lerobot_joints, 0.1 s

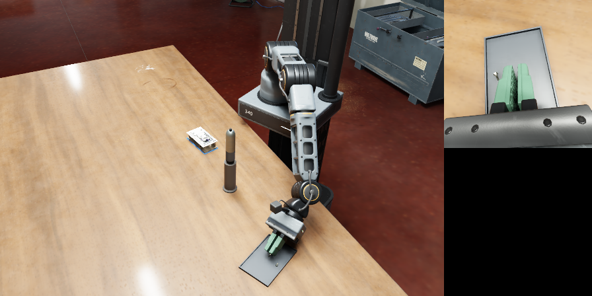R joints -42 71 66 -99 35 -53, 643 373 27, 85 -1 -53, -1 -100 1, 5. Torso joints 474. Base. Camera 1279 721 934, -61 -50 -61, -63 77 0
{"j1.pos": -41.6, "j2.pos": 71.0, "j3.pos": 65.8, "j4.pos": -99.1, "j5.pos": 35.3, "j6.pos": -53.1, "grip.pos": 6, "t1.pos": 474.1, "forward.pos": 0.0, "left.pos": 0.0, "turn_left.pos": 0.0}

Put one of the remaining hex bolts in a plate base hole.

{"j1.pos": -41.5, "j2.pos": 68.4, "j3.pos": 67.9, "j4.pos": -98.6, "j5.pos": 35.2, "j6.pos": -53.7, "grip.pos": 5, "t1.pos": 474.1, "forward.pos": 0.0, "left.pos": 0.0, "turn_left.pos": 0.0}
